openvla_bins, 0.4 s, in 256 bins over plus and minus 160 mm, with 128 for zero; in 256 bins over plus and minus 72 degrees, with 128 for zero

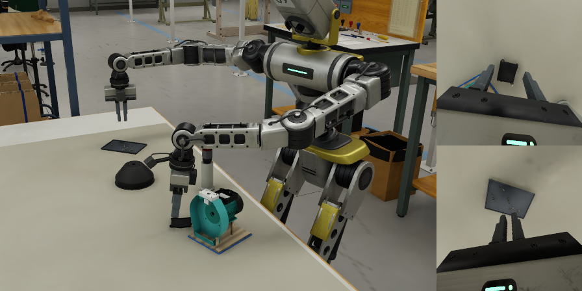R -359 -104 1835, 0 92 38, 98 -8 19, 11. L -118 167 1351, -15 92 37, -6 -38 92, 62. Base. Camera 724, 1 -93 -38

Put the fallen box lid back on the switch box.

128 128 128 128 128 128 26 126 149 136 127 129 128 144 128 128 128
